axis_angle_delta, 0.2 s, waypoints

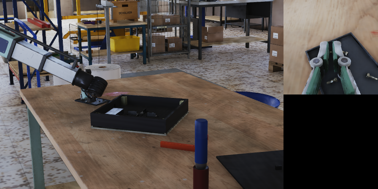R 592 -129 20, -3 92 -40, 100 3 0, 6. Base. Camera 25 -2271 583, 36 90 -25, 92 -38 -2

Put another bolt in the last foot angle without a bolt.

position: 0.0 0.0 0.2; gripper: 0.0
